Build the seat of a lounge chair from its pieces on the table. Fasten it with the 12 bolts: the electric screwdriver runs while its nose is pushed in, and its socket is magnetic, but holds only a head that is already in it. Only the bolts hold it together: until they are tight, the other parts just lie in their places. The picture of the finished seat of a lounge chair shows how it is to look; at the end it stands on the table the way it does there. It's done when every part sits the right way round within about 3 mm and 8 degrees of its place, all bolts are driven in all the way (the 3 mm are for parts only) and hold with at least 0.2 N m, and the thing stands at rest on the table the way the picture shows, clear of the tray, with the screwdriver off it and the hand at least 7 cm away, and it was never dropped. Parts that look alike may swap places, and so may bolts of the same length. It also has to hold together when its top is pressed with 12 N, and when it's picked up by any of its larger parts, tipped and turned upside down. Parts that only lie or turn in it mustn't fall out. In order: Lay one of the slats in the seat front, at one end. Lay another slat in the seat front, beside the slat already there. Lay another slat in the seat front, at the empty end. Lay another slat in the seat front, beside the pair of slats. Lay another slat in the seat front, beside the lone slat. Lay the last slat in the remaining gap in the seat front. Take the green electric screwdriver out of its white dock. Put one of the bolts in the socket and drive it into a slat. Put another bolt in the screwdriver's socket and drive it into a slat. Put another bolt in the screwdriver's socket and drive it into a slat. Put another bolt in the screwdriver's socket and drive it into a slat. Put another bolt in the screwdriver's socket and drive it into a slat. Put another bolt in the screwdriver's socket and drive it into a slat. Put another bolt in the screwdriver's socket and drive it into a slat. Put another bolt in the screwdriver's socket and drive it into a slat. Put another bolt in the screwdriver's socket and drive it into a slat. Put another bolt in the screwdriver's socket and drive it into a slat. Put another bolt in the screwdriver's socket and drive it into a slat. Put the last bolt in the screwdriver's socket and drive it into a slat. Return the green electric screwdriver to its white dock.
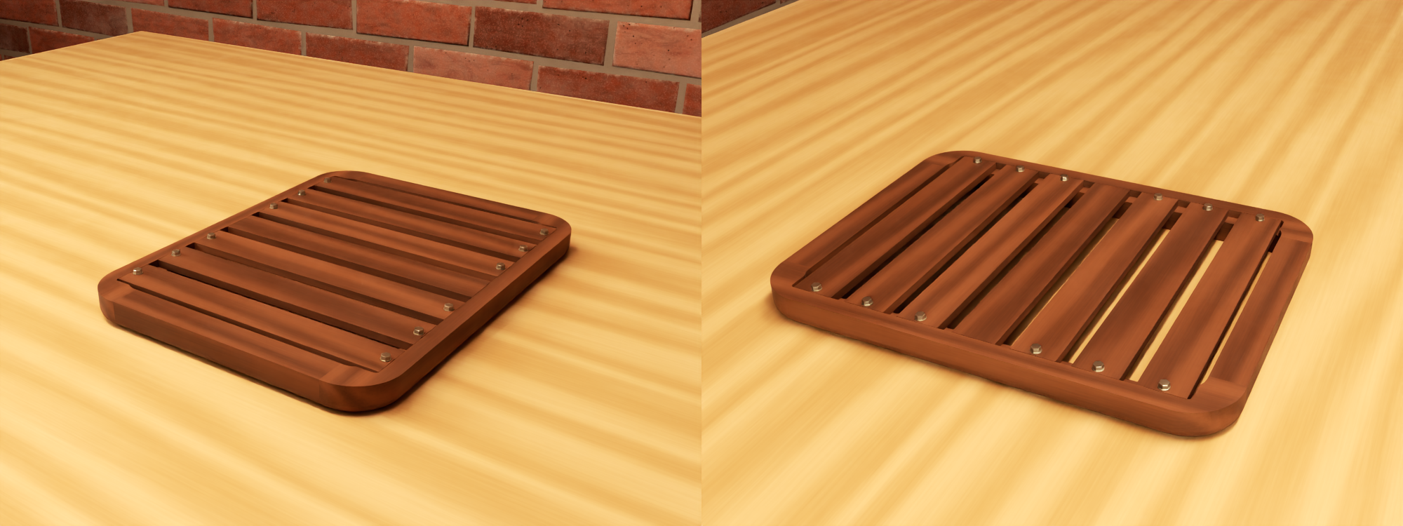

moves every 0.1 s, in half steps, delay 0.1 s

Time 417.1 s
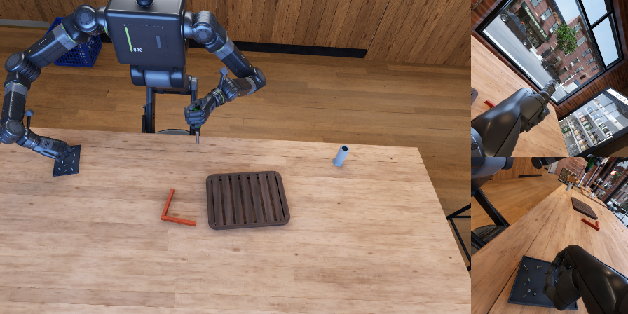C553 R338766453504598521600498493000t517541606i519553607m507545563r490543556l478542551e300709513 L457692449401497484484503599000t566406579i522457578m505459577r488461575l471450579e532738538

R531446489525518491500 L416448514484536513500
R532460486525518491500 L411448518484536513500l500501499
R530466487524518489500 L408450520485536514500r500500496
R528470489524518489500 L405450519485536514500
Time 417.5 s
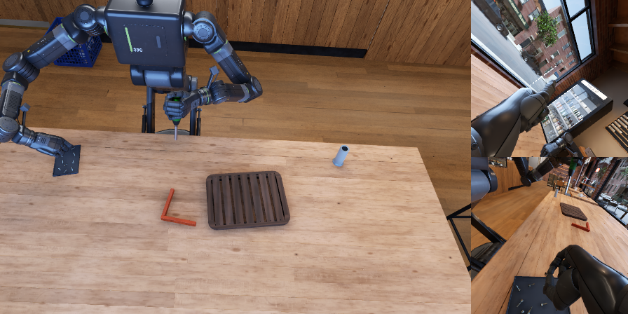C553 R344755451513592536598494480000t517541606i519553607m507545563r490543556l478542551e302709508 L440683454401487509508513599000t566406579i522457577m505459577r488461575l471451579e523741523

R527476490524518489500 L404452515484534513500
R530478487527518490500 L406450516483536514500r500500496
R530480487527518490500 L408448517483536514500m500500494l500501499
R531480489524518489500 L412446519484536513500
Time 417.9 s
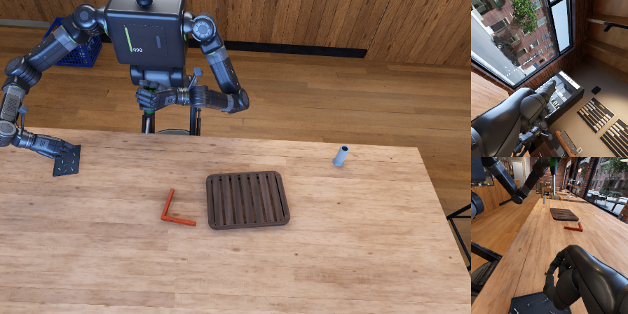C553 R349751450524585547594491469000t517541606i519553607m507545563r490543556l478542551e305710505 L424674458407480531527523594000t566406579i522457577m505459577r489461575l471451579e511744511

R529480490524518489500 L414446518484534513500r500500496
R529480490524518489500 L426452518486530512500i500500495e420482440
R529482490525518491500 L441462515489524509500l500501499e449476452
R532480491523518492500 L464476511492516505500r500500496e478478467
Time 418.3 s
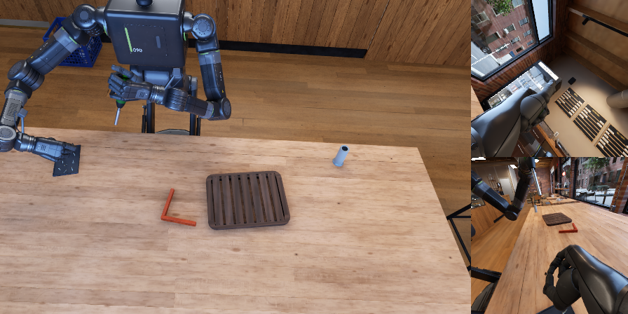C553 R356747447538572558588491454000t517541606i519553607m507545563r490543556l478542551e308712502 L406664462421476556546536581000t566406579i521457577m505460576r489462575l471452578e490741496

R535480491525518491500 L486486507i501500494
R535480491524518489500 Lm500499494l501501499
R533480493524518489500 Lr500500495
R532480491524518489500
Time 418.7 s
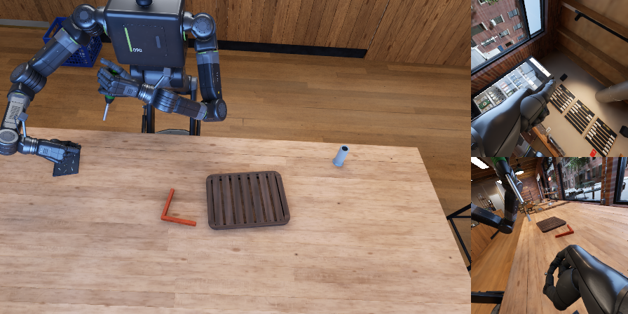C553 R362743445548560564582493444000t517541606i519553607m507545563r490543556l478542551e310713501 L403662463424476561550539578000t566406579i522458576m505460576r489463574l471452578e489739493

R532480494524518489500e501504502 Ll500501499
R532482494525518491500
R531482492525518491500
R532482491524520489500 L504496502498500501500l500501499
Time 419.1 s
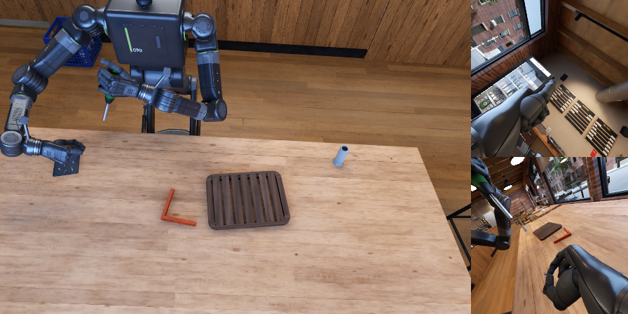C553 R369739443562544566573499432000t517541606i519553607m507545563r490543556l478542551e311715501 L403662463424476560549539578000t566406579i522458576m505460575r489463573l471453578e489739493

R532480491524520489500
R528484496521516491500
R524486496519514492500
R518490498513510494500 Ll500501498
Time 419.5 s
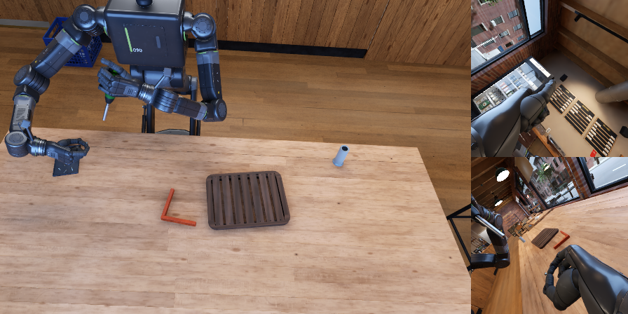C553 R375735441571530564566505425000t517541606i519553607m507545563r490543556l478542551e311717502 L403662463424476560549539578000t566406579i522458576m505460575r489463573l471453578e489739494

R511492498508506497500
R507496500504504499500
R506496501
R504498502502502499500
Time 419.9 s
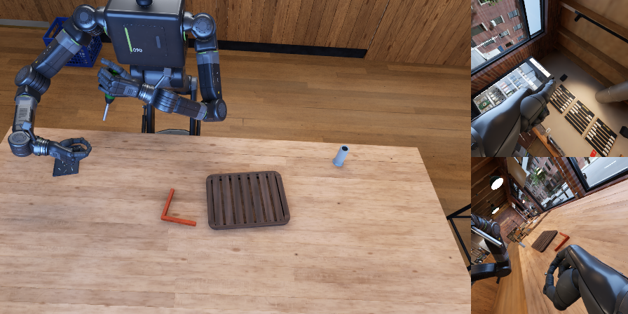C553 R378734440575524562562508422000t518541606i519553607m507545563r490543556l478542551e311717503 L403662463424476560549539578000t566406579i522458576m505460575r489463573l471453577e489739494

hold
hold
hold
L502498503
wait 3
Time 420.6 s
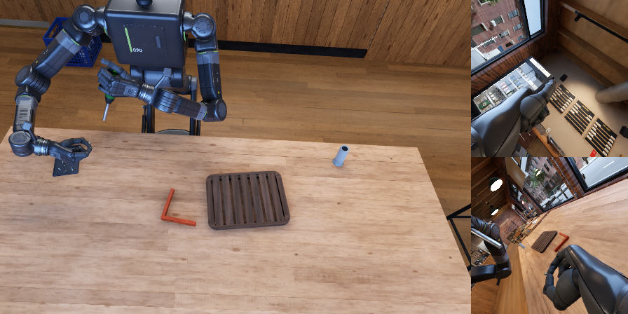C553 R378734440576523561561508421000t518541606i519553607m507545563r490543556l478542551e311718503 L403662463424476560549539578000t566406579i522458576m505460575r489463573l471453577e489739494

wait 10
Rt502505498
hold
hold
hold
hold
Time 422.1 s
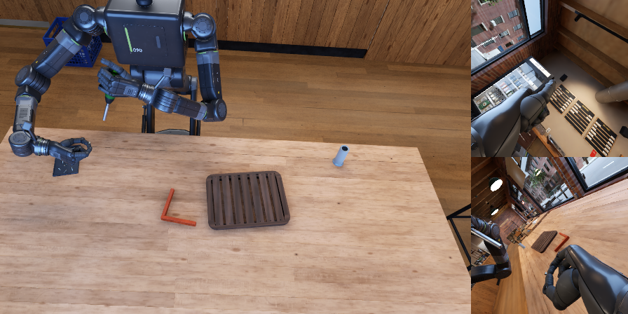C553 R378734440576523561561508421000t518541606i519553607m507545563r490543556l478542551e311718503 L403662463424476560549539578000t566406579i522458576m505460575r489463573l471453577e489739494

hold
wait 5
Rt500505498
R505494504 L499502503e507498500
R510486505 L495514503498500501500e511500502
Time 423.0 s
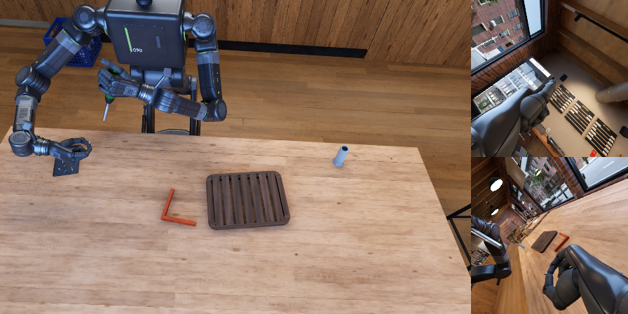C553 R378734440576523561561508421000t518541606i519553607m507545563r490543556l478542551e311718503 L403662463424476560549539578000t566406579i522458576m505460575r489463573l471453577e489739494

R520476508 L489526502e512504507
R529468512 L486536497497498502500e507508510
R534464516500498500500 L485538495e500510512
R537462516 L489534498
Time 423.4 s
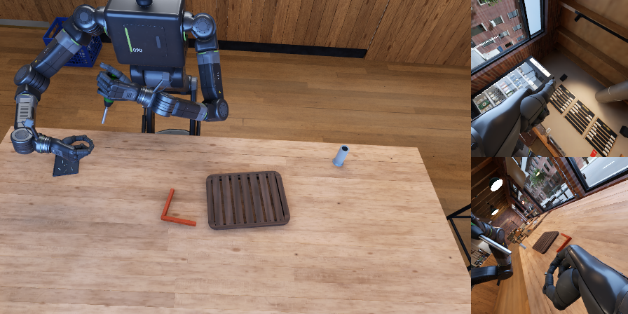C553 R382729442575523561561508422000t518541606i519553607m507545563r490543556l478542551e310717504 L401668463424475560548541578000t566406579i522458576m505460575r489463573l471453577e490741496

R533466514 L494524502498500501500
R523476509
R513486506
R509490503
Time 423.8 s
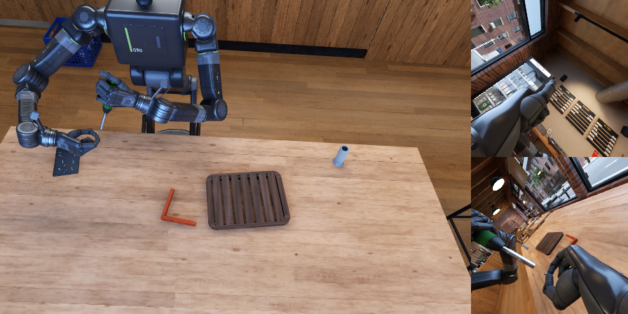C553 R387724444575523562562509422000t518541606i519553607m507545563r490543556l478542551e309716504 L399672462424475560548541578000t566406579i522458576m505460575r489463573l471453577e489742498

R508490504
R507492503
hold
R504496502
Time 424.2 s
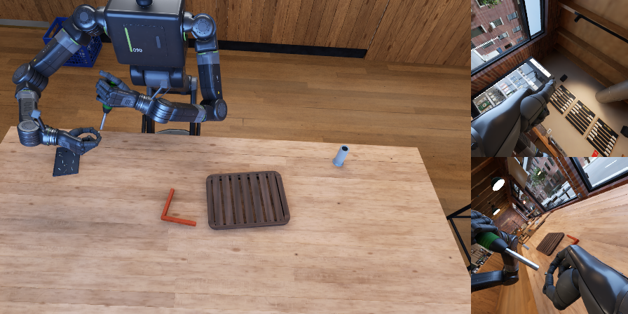C553 R388723444575523562562508422000t518541606i519553607m507545563r490543556l478542551e309716504 L399672462424475560548541578000t566406579i522458576m505460575r489463573l471453577e489742497

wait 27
Rt500505497
hold
hold
hold
hold
hold
R504496502498504501500 L501498502500498500500
R510492505493516500500 L500496500501494502500
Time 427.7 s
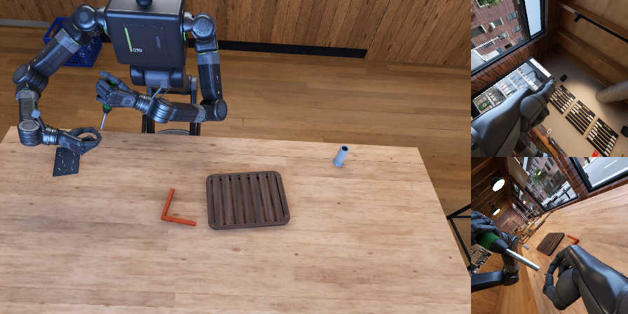C553 R388723444575523562562508422000t518541606i519553607m507545563r490543556l478542551e309716504 L399672462424475560548541578000t566406579i522458576m505460575r489463573l471453577e489742497

R513488508488526496500 L497496499504490502500
R511486510487530494500e467500548 L497494499504486502500
R506488506488528493500 L497496499504488502500
hold
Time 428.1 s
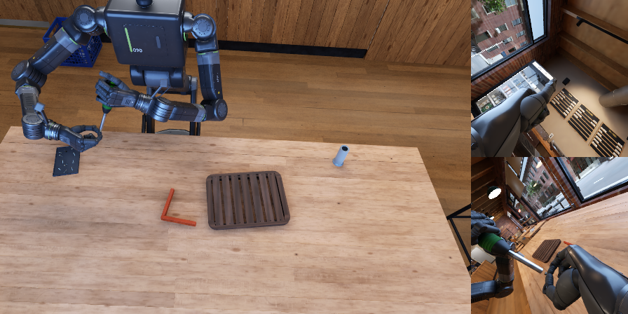C553 R390721445585525547548501412000t518541606i519553607m507545563r490543556l478542551e304716512 L398672461420472554541539582000t566406579i522458576m505460575r489463573l471453577e490743499

R503498501497506499500
R503498501
hold
hold
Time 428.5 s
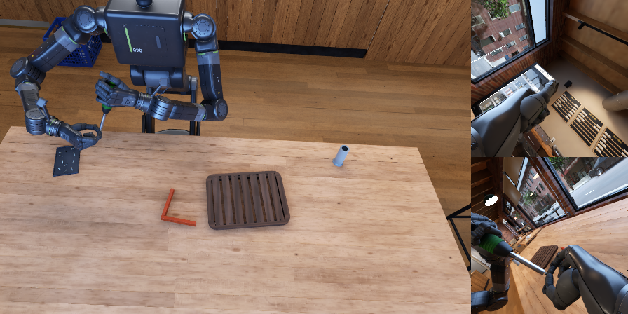C553 R391721444587525542544499410000t518541606i519553607m507545563r490543556l478542551e303716513 L398672461420471552540539583000t566406579i522458576m505460575r489463573l471453577e490744499

hold
hold
Rt499505498 L502496503
hold
hold
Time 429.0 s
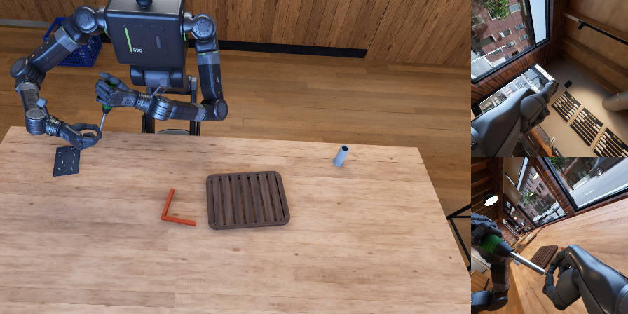C553 R391721444587525542544499410000t518541606i519553608m507545563r490543556l478542551e303716513 L398672461420471552540539583000t566406579i522458576m505460575r489463573l471453577e490744499

hold
hold
hold
hold
hold
hold
hold
hold
Rt500505497
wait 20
R501496504
R499494503497502499500
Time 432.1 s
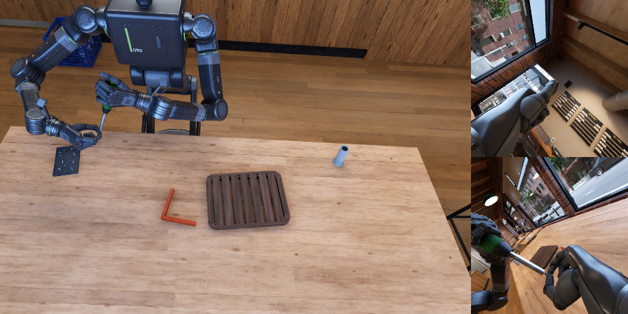C553 R391721445587525542544499410000t517541606i519553608m507545563r490543556l478542551e303716513 L398672461420471552540539583000t566406579i522458576m505460575r489463573l471453577e490744499

R501492504
R502492503500500500500
R505494504503496501500
R504494502504492502500
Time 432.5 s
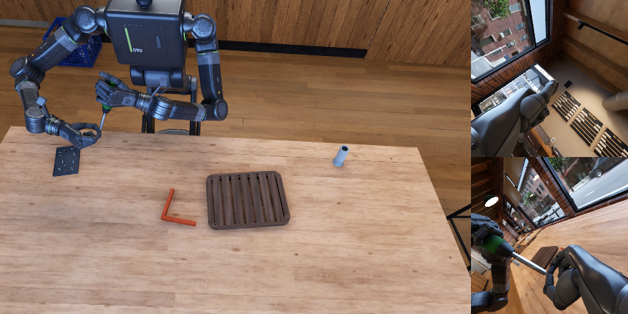C553 R391720445587525542544498410000t517541606i519553608m507545563r490543556l478542551e303716513 L398672461420471552540539583000t566406579i522458576m505460575r489463573l471453577e490744499

R504494502504488502500
R503492501507484503500
R503494498507482503500
R503494498508482504500
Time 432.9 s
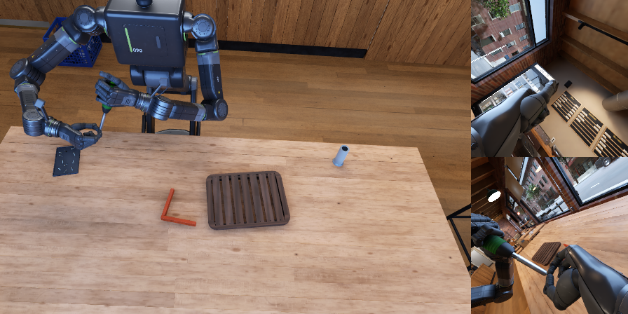C553 R390719445583525550551502414000t517541606i519553608m507545563r490543556l478542551e305715510 L398672461420471552540539583000t566406579i522458576m505460575r489463573l471453577e490744499

R506496498508480504500
R506498501508482504500
R505498504503494501500
R503496505497506499500 L502496503500500500500r500500495
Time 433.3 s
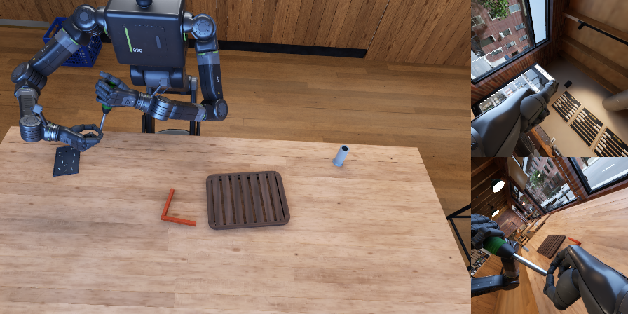C553 R391719444576524561561508421000t517541606i519553608m507545563r490543556l478542551e308715504 L398672461420471552540539583000t566406579i522458576m505460575r489463573l471453577e490744499

R502496506493514497500
R501496504492516498500t501505498
R499500503494512499500 L502498503500500500500m501499494
R498504501
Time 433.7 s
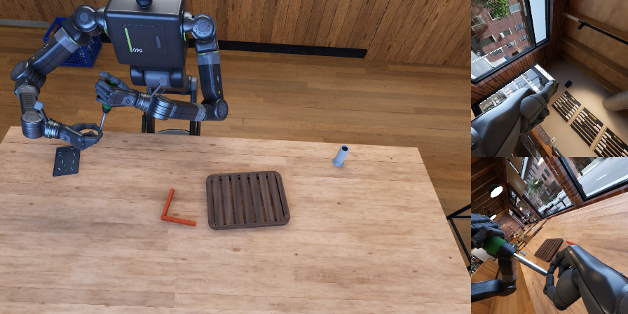C553 R391719445581525553554504416000t517541606i519553608m507545563r490543556l478542551e306715508 L398672461419471552540539583000t566406579i522458576m505461575r489464573l471454577e490744499

R494512499500498500500
R491518497503494501500 Lm500499494
R491522497503494501500
R492518498t501506497
